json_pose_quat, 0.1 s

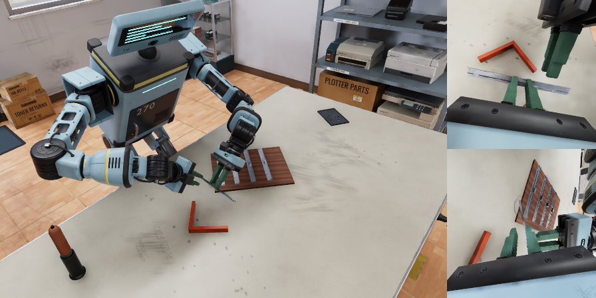R 516 -147 102, 0 71 -70, 0 70 71, 18. L 569 -110 89, -6 -70 -72, -100 8 1, 17. Base. Camera 1196 -687 851, -57 57 -59, 73 68 -5
{"right": {"position": [0.516, -0.147, 0.102], "rotation": [0.001, 0.000, -0.923, -0.385], "gripper": 0.018}, "left": {"position": [0.569, -0.110, 0.089], "rotation": [0.279, 0.630, -0.679, 0.254], "gripper": 0.017}, "base": [0.000, 0.000, 0.000]}

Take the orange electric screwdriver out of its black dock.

{"right": {"position": [0.516, -0.158, 0.124], "gripper": 0.054}, "left": {"position": [0.568, -0.088, 0.089], "rotation": [0.287, 0.543, -0.761, 0.207], "gripper": 0.000}}
